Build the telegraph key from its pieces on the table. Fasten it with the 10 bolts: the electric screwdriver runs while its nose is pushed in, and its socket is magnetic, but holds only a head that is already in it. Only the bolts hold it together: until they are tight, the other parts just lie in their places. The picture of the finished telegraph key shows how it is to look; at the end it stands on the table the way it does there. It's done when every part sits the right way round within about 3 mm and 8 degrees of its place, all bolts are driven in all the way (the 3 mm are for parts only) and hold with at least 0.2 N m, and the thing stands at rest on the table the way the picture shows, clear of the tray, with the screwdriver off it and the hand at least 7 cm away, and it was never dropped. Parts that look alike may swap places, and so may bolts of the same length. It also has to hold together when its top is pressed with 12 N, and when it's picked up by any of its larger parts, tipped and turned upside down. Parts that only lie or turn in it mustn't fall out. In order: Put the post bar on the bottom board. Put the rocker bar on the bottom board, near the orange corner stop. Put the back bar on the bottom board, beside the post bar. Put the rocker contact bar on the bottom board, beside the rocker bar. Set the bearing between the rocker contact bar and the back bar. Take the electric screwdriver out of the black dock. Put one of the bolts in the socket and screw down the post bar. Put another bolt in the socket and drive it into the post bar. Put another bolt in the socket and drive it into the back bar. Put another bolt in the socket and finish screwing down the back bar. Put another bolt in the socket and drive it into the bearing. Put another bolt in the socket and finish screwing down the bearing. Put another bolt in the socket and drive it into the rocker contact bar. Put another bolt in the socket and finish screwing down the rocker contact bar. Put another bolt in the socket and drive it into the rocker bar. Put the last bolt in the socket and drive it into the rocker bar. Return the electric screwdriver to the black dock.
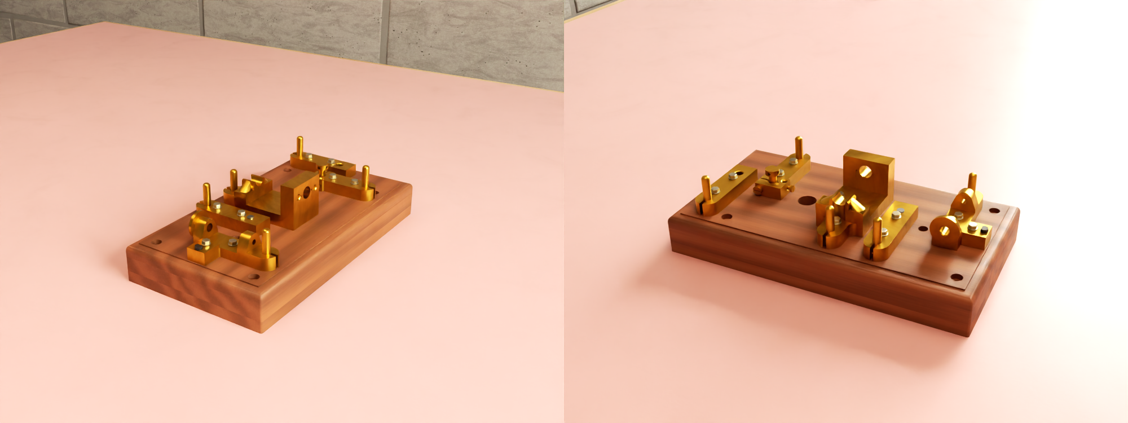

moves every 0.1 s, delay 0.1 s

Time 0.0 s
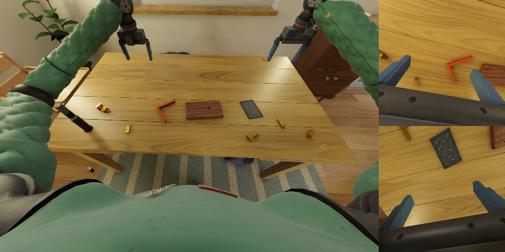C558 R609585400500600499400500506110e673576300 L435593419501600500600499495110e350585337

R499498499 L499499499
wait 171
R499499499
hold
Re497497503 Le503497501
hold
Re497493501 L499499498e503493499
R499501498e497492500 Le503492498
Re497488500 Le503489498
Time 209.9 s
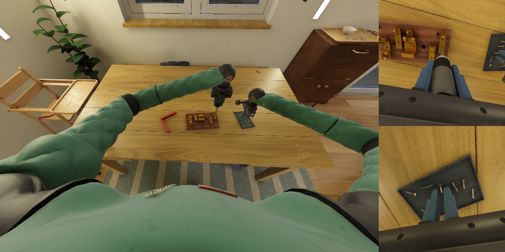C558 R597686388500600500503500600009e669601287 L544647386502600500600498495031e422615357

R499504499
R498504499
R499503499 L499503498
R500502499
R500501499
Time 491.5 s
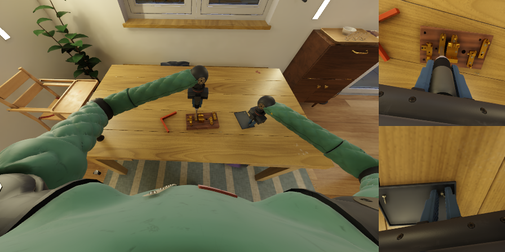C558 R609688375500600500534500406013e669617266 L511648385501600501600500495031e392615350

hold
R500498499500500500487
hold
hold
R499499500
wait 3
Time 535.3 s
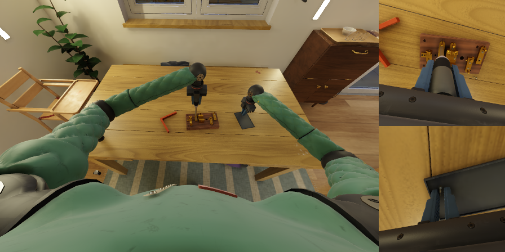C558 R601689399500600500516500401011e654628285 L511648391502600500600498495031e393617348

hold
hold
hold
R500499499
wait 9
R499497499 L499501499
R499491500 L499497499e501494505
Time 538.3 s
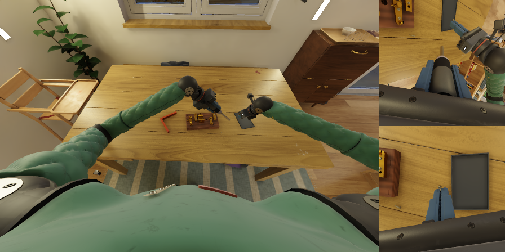C558 R583668378479591537586500551002e680597265 L538631363571570497570429497031e386638328

R481493478506460508500
R483494479505463508500
R484494478504463508500
R484493479502464509500
R485493482501470508500
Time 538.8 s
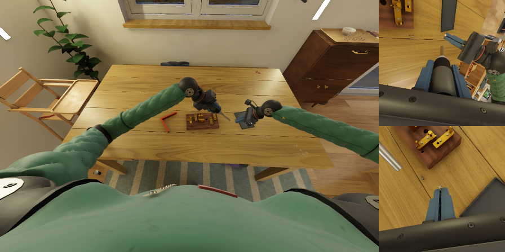C558 R572665365443581514523500597002e683591263 L538632363571570497570429497031e386638328

R486490489500482505500
R489490495500492502500
R493494498
R497498498500499500500
hold
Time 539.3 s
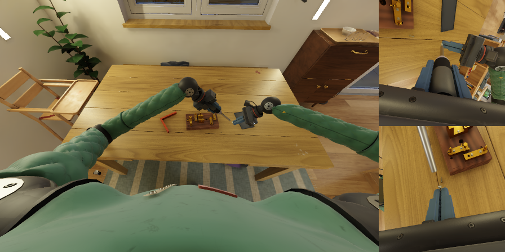C558 R568662362438578504506500600002e682592265 L538632363571570497570428497031e386638328

R500498499
hold
hold
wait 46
L500499499
L501501499
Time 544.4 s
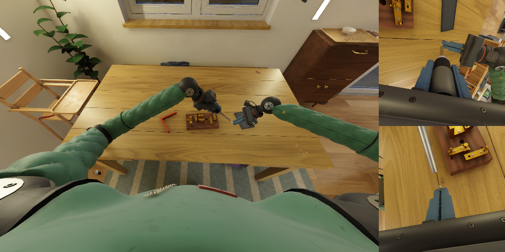C558 R568662362438578504506500600002e682592265 L538632363571570497570429497031e386638328

L503503499
L505504499
L506504499
L506504499
L505504499
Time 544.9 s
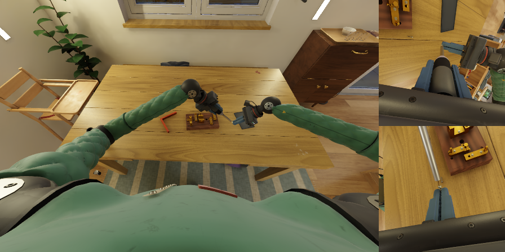C558 R568662362438578504506500600002e681592265 L541635363571570497570428497031e389640328

L503503499
L502502498
L502501498
L503502499
L504502499
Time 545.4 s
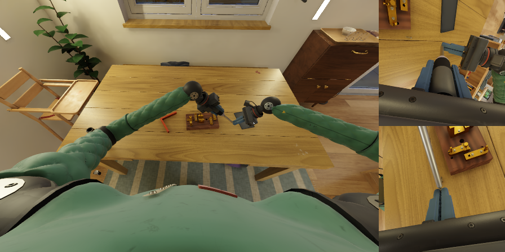C558 R568663362439579503506500600002e682592265 L543637363572570497570428497031e390641327

L504503499
L503503499
L502502499
hold
hold
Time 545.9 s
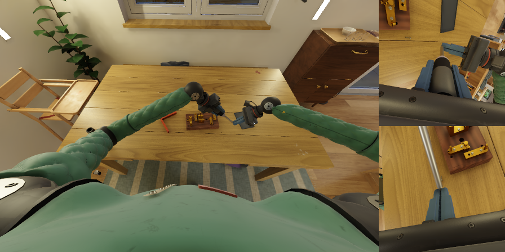C558 R568663362439579504506500600002e681592265 L544638363572570497570428497031e391641327

L500499498
L499498499
L499498499
L499498499
hold
hold
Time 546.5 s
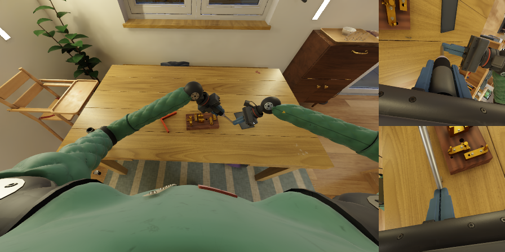C558 R568662362439579503506500600000e681592265 L543637363571570497570428497031e391641327

hold
hold
hold
hold
hold
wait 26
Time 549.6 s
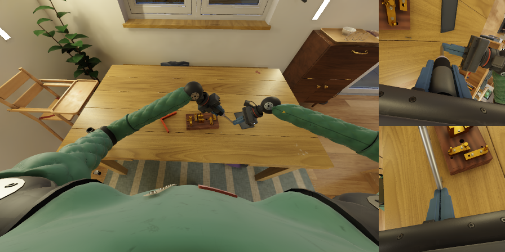C558 R568662362438579503506500600000e681592265 L543637363571570497570428497031e391641327

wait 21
R499498499500500500514
R499498499500500500513 L499498500
hold
hold
hold
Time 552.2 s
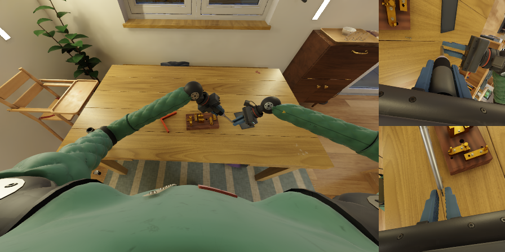C558 R568662362438579503506500600013e681592265 L543637363571570497570429497031e391641327

R499499499
hold
hold
hold
hold
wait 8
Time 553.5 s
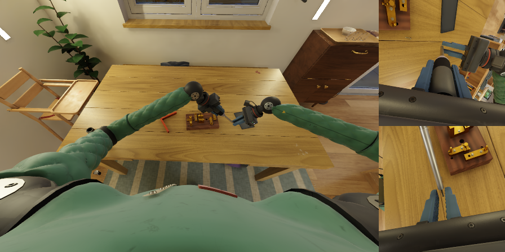C558 R568662362438579503506500600013e681592265 L543637363571570497570429497031e391641327

hold
hold
hold
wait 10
R500497499 L497496499
R504491499 L492492498
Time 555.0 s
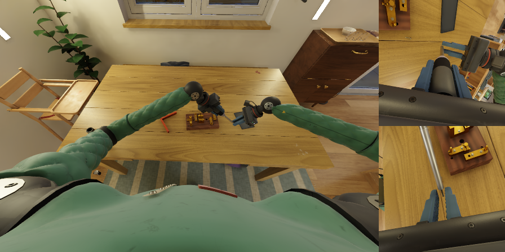C558 R568662362438579503506500600013e681592265 L543637363571570497570429497031e391641327

R507487499500505499500 L485489500500500503500
R506488501499518497500 L473490506500500510500
R503492502499529494500 L463492511501500517500
R498498503498532493500e499507494 L460495514501500521500
R494502503497532494500 L461498515501500522500
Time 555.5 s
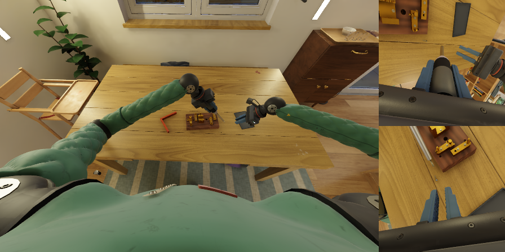C558 R571658364449583522540500592013e684588261 L529634367555584498584445496030e385630335

R493504503497534494500e491526503 L461500516501501524500
R494504502496536494500 L460499516500501525500
R493505501495537495500 L459497517500500525490
R493506500493539495500 L462500515501500523490e498463522
R491506499492544495500 L465505512501500520490e494459521
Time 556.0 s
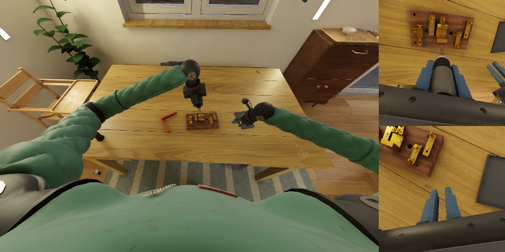C558 R568662364478590538588501547013e677603264 L509635376514599500599486495031e383612347

R491506498491547496500 L476509508501500513490e495472514
R490507497490547498504 L489512504500500506500
R489506496490547500500 L496509501
R488506495490548501500 L499502499
R487506495490547503497e458541518
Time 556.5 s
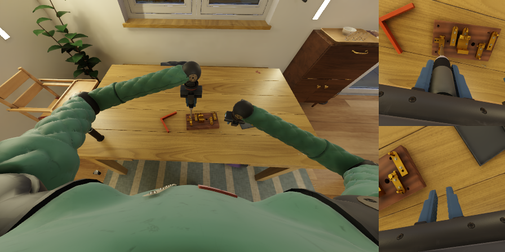C558 R563666362511597523589501454017e659628275 L503640379501600500600499495031e381605350

R486507494490547505500e471521522
R486506495492547507500e489495530
R486506496494548507500e499483531
R485506497495547508500e493499516
R484506497496545509500
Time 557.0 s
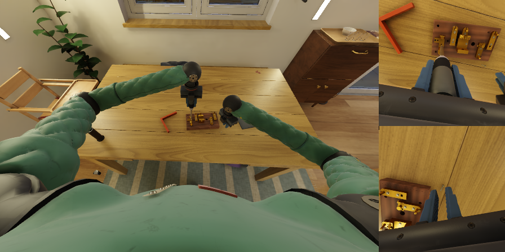C558 R556669360509600503529501404015e652630286 L503640378501600500600499495031e381605349

R487512497498537508500
R490519497500527506500
R495521499500514503500
R498519499500506501500
R500510500
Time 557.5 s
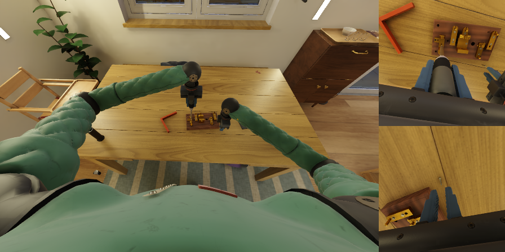C558 R552679360500600500487500401015e646639279 L503640379501600500600499495031e381605350

R500504499
hold
hold
hold
hold
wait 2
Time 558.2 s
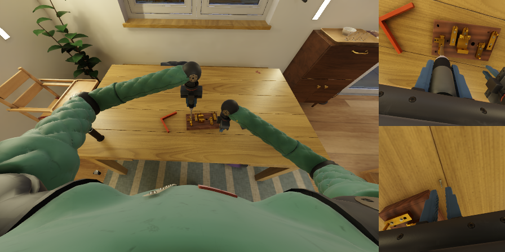C558 R552680360500600500487500401015e646640279 L503640379501600500600499495031e381605350

hold
hold
hold
hold
hold
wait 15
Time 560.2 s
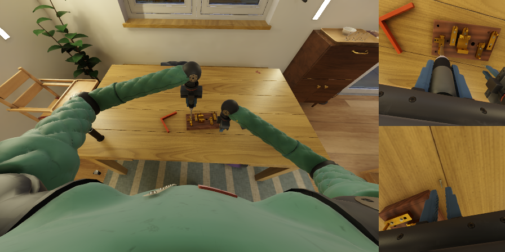C558 R552680360500600500487500401015e646640279 L503640379501600500600499495031e381605350

hold
hold
hold
hold
hold
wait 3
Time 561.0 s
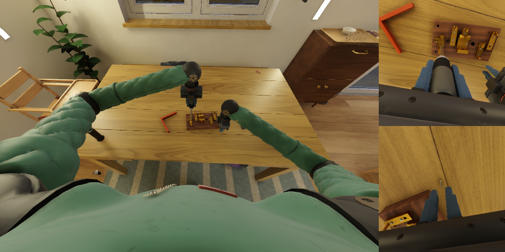C558 R552680360500600500487500401015e646640279 L503640379501600500600499495031e381605350

hold
hold
hold
hold
hold
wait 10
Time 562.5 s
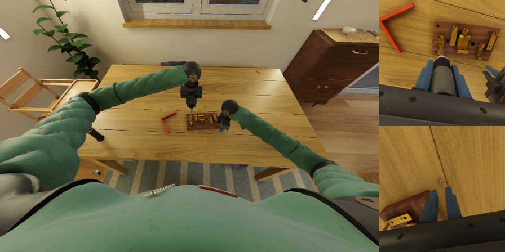C558 R552680360500600500487500401015e646640279 L503640379501600500600499495031e381605350

hold
hold
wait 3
L499499499
L498501499
L498503500
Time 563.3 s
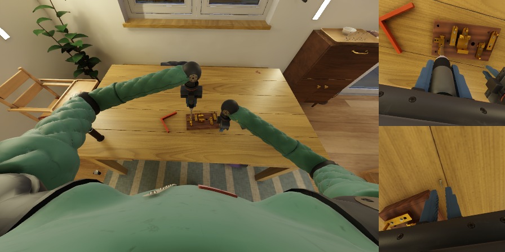C558 R552680360500600500487500401015e646640279 L503640379501600500600499495031e381606349

L498503500
L499503499
L500504499
L500505499
L499505499
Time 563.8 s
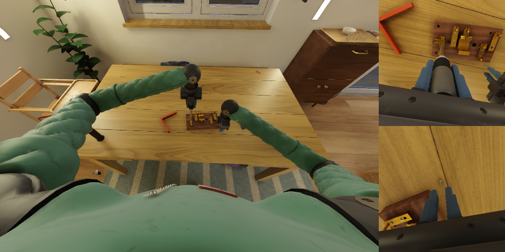C558 R552680360500600500487500401015e646640279 L503644379501600500600499495031e381607349

L499505499
L500504499
hold
hold
L499500499
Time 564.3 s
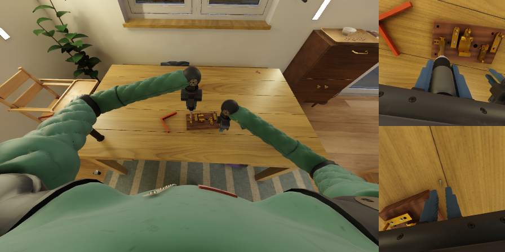C558 R552680360500600500487500401015e646640279 L503646379501600500600499495031e381608349

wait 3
L498500499
L497500498
L496500498
hold
L499499498
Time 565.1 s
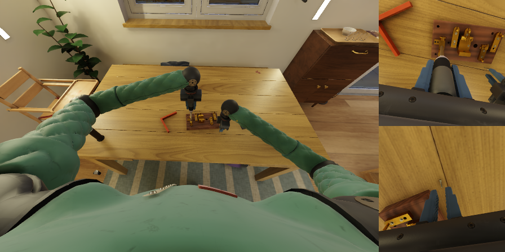C558 R552680360500600500487500401015e646640279 L502646379502600500600498495031e380608348

hold
L500499498
L501499498
L501499499
L499499501
